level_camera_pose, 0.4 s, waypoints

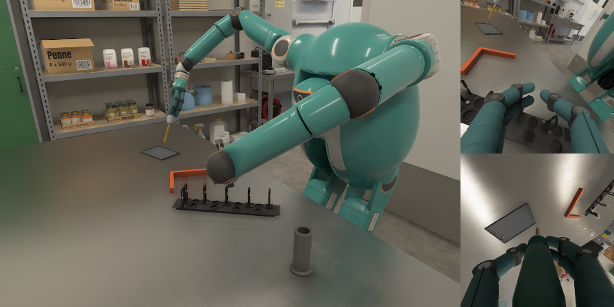R -243 333 1349, -19 77 -61, 48 -47 -74, 26, tips 0 -22 145, 12 20 146, -12 21 146. L -4 397 868, 8 47 88, 97 -23 4, 8, tips 0 13 146, 12 -12 147, -12 -12 146. Base. Camera 1259, -1 36 93, 100 2 0
R439583587481577439548453426026t500500500i500500500m500500500 L499599467508547588597477504008t500500500i500500500m500500500 B500500500

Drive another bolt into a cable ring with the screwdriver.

R443590592477563426507425435011t500527488i500480492m500477490
